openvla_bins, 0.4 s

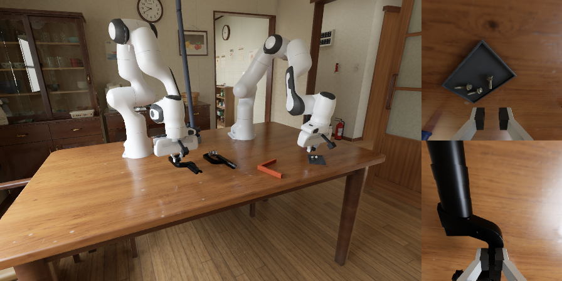R -153 85 1019, 2 95 30, -86 16 -48, 7. L 517 43 1129, -5 89 45, -89 16 -42, 19. Camera 1218, -3 -95 -30

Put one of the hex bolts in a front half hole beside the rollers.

183 113 164 129 132 128 0 128 128 128 128 128 128 59
